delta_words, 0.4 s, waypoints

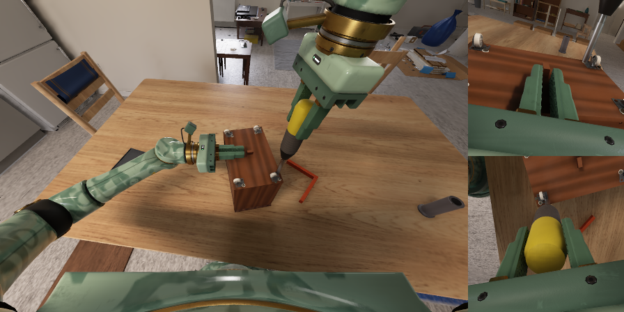R 118 195 215, -9 100 -2, -13 0 99, 37. L 18 367 283, 100 2 4, 4 0 -100, 10. Base. Head 0 54. Camera 561, 0 81 59, 100 0 0

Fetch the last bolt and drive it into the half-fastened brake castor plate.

R down 3 away 1 tipaway 0 close 37 L right 0 tipaway 0 B500500500 E500499
